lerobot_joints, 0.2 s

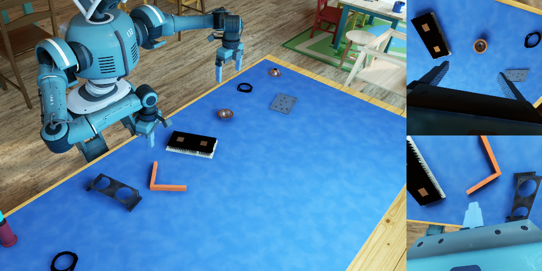R joints 72 34 -74 113 -101 101 -126, 395 -103 136, -1 -1 -100, 38 -93 0, 0. L joints 82 64 -62 110 94 -111 46, 410 310 257, 0 0 -100, 0 100 0, 110. Torso joints 355. Base. Camera 1223 -737 1056, -51 56 -65, 73 68 2
{"right_j1.pos": 72.2, "right_j2.pos": 33.6, "right_j3.pos": -74.4, "right_j4.pos": 113.0, "right_j5.pos": -101.2, "right_j6.pos": 101.1, "right_j7.pos": -125.9, "right_grip.pos": 0, "left_j1.pos": 81.7, "left_j2.pos": 63.8, "left_j3.pos": -61.7, "left_j4.pos": 110.4, "left_j5.pos": 94.0, "left_j6.pos": -110.8, "left_j7.pos": 46.5, "left_grip.pos": 100, "t1.pos": 354.5, "forward.pos": 0.0, "left.pos": 0.0, "turn_left.pos": 0.0}

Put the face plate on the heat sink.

{"right_j1.pos": 76.7, "right_j2.pos": 34.1, "right_j3.pos": -75.1, "right_j4.pos": 113.2, "right_j5.pos": -97.0, "right_j6.pos": 101.4, "right_j7.pos": -125.2, "right_grip.pos": 0, "left_j1.pos": 81.9, "left_j2.pos": 63.7, "left_j3.pos": -61.6, "left_j4.pos": 110.3, "left_j5.pos": 94.1, "left_j6.pos": -111.0, "left_j7.pos": 46.5, "left_grip.pos": 100, "t1.pos": 352.9, "forward.pos": 0.0, "left.pos": 0.1, "turn_left.pos": 0.0}
